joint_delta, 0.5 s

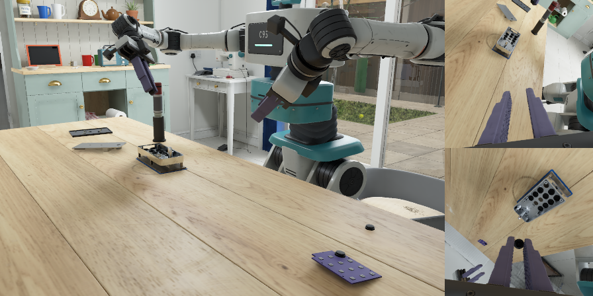R joints 86 42 -77 87 -57 72 -93, 498 -59 971, -9 71 -70, -74 -52 -43, 17. L joints 68 86 -65 83 -39 95 -47, 387 382 966, 0 -80 -60, -73 -41 55, 26. Torso joints 287. Base. Camera 849 1120 1112, -43 -86 -26, -90 45 0

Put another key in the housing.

R549413402492375530547494 L476595493511347519327500 T496 B500500500
